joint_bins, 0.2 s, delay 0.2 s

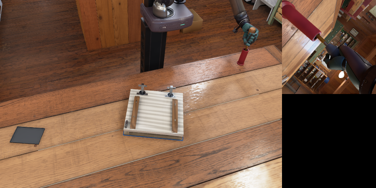R joints -70 64 12 84 86 -85 -130, 382 427 201, 70 -70 -11, 67 71 -22, 0, tips 35 62 104, 20 37 70, 6 37 73, -9 33 73, -21 32 72. Torso joints 745. Base. Camera 1365 -565 1087, -64 21 -74, 30 95 1

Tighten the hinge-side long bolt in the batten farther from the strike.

128 118 128 131 131 128 121 0 128 128 128 128 128 128 128 128 128 128 128 126 128 128 128 128 128 128 128
